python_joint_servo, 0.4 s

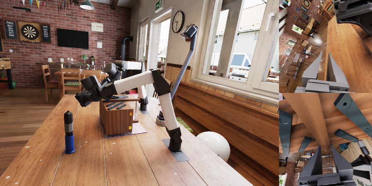R joints 42 22 65 64 108 32, 411 -22 190, 55 8 -83, -10 99 2, 31. L joints 10 21 90 5 39 95, 521 52 258, 41 -87 -28, -51 3 -86, 20. Camera 474 923 483, -28 -93 -24, -96 27 7
right.servo_j([0.740, 0.388, 1.135, 1.114, 1.892, 0.563])
right.gripper.move(0.031)
left.servo_j([0.183, 0.370, 1.569, 0.093, 0.676, 1.665])
left.gripper.move(0.020)

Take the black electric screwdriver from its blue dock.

right.gripper.move(0.038)
left.servo_j([0.158, 0.351, 1.620, 0.046, 0.715, 1.516])
left.gripper.move(0.064)
